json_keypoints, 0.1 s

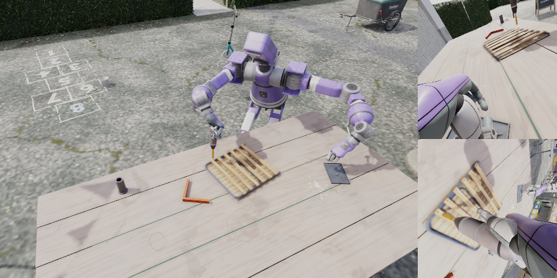R 735 -70 207, 75 16 -64, -51 76 -40, 0, tips 70 93 79, 21 41 87, 5 39 75, -13 43 48. L 450 500 61, -10 -17 -98, -86 51 0, 4, tips 18 -33 107, 18 -61 108, 7 -43 74, -10 -40 66. Base. Camera 1641 343 1063, -69 -33 -64, -42 91 -1
{"right": {"points": [644.8, -89.4, 283.6, 740.0, -77.5, 210.9, 729.8, -62.2, 202.8], "thumb": [70.0, 93.1, 79.0], "index": [21.1, 40.9, 87.4], "middle": [4.8, 39.3, 75.2], "ring": [-13.0, 43.0, 48.4]}, "left": {"points": [461.5, 520.6, 178.9, 439.4, 506.1, 61.3, 459.9, 493.8, 61.4], "thumb": [17.7, -33.1, 106.6], "index": [18.0, -60.7, 108.1], "middle": [6.7, -43.4, 74.1], "ring": [-9.8, -40.1, 65.8]}, "base": [0.0, 0.0, 0.000]}

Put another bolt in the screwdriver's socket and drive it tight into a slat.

{"right": {"points": [644.1, -89.4, 285.1, 738.9, -77.6, 211.8, 728.7, -62.4, 203.8], "thumb": [64.6, 95.4, 80.7], "index": [21.1, 38.8, 80.7], "middle": [5.0, 41.1, 69.3], "ring": [-13.1, 45.3, 46.4]}, "left": {"points": [461.6, 552.9, 154.8, 437.8, 525.7, 39.8, 459.9, 516.8, 39.8], "thumb": [17.7, -33.3, 106.4], "index": [18.0, -60.6, 108.0], "middle": [6.6, -43.5, 73.5], "ring": [-9.8, -40.0, 65.8]}, "base": [0.1, 0.0, 0.000]}
